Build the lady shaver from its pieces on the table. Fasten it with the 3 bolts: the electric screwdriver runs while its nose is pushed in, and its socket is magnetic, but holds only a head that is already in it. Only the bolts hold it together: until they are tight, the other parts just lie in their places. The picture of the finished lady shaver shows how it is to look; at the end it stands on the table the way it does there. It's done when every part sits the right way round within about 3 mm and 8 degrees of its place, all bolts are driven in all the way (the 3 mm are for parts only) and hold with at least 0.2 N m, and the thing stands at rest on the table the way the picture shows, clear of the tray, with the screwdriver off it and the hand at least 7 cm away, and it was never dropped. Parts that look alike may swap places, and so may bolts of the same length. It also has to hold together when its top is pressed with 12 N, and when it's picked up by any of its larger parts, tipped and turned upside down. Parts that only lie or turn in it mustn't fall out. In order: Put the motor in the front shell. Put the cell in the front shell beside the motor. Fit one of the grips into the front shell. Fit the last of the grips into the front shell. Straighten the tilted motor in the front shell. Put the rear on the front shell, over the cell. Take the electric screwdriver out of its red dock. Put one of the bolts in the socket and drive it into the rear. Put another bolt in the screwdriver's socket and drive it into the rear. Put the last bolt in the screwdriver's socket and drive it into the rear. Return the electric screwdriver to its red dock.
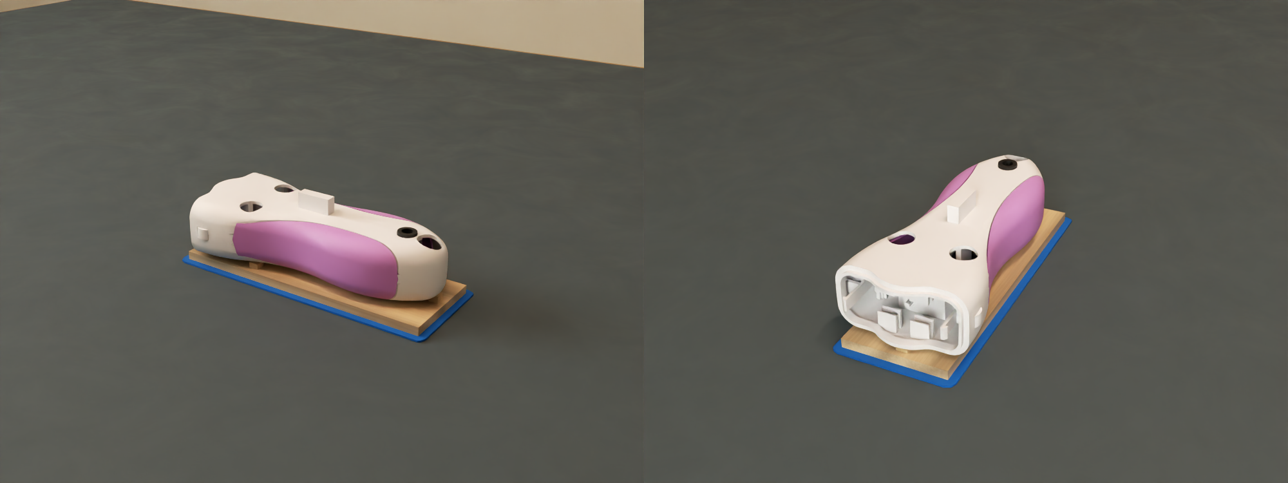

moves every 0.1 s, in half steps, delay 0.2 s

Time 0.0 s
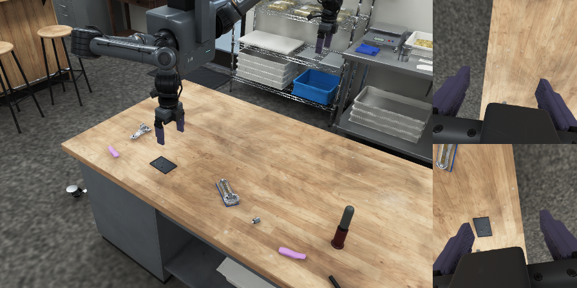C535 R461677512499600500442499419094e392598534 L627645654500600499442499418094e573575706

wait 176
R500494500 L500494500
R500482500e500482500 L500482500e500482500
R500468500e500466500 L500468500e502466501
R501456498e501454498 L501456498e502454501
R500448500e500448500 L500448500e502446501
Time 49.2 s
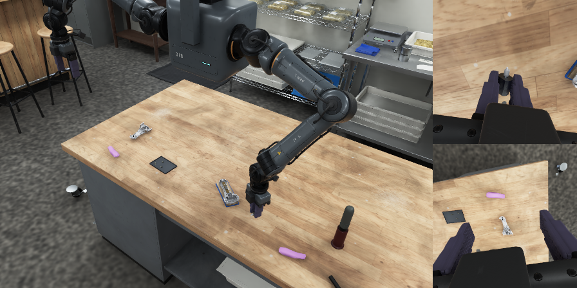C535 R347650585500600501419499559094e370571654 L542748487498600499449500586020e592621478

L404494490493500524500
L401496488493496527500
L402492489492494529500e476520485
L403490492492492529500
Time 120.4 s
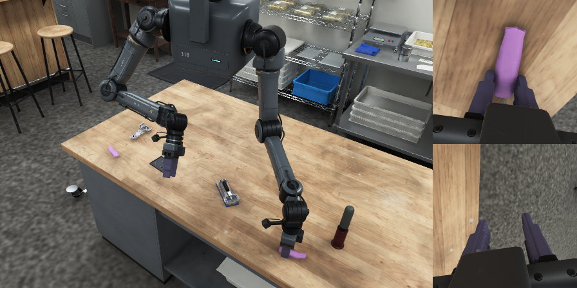C535 R457722507487582444476443422047e390670587 L569762452500600499468499405031e554684538

L500500500500500500496
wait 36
R500500500500500500469
R510498500496502492500 L500492500
R526492501491506479500 L502478501
R545486505487508463500 L502462504
R563484508484510450500 L502450504
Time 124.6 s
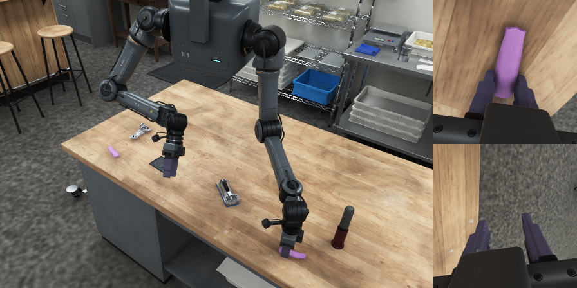C535 R458722507489581443474442422047e390670588 L569762452500600499468499405030e554684538

R571480507488512442500 L497440505495502497500
R573476505492512435500 L491434509486506492500
R572476510498510434500e534516569 L480450520472510487500
R568478514505508435500 L470476532457516481500e564500624
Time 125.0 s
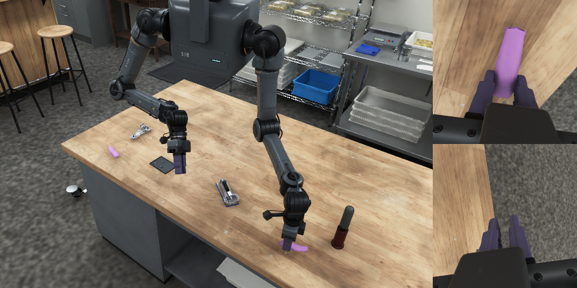C535 R471718508512576436449449431016e397677604 L569751453501600497468498405030e552685542

R566480515512506435500 L462492539446522479500e621478636
R568482514519502435500 L460494543444528482500
R565484509521500439500 L454494543445532488500
R558486502524500446500 L450492546447536492500
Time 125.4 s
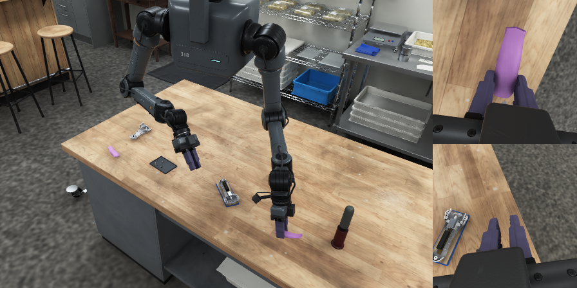C535 R486713511542564436426483435016e404680616 L563743458513594467455476414030e566684565

R552498493520500462500 L447488550449540493500
R547512482510500480500 L444486551452542495500
R541520477504500491500 L440486553454546499500
R532520476 L436486558459550503500
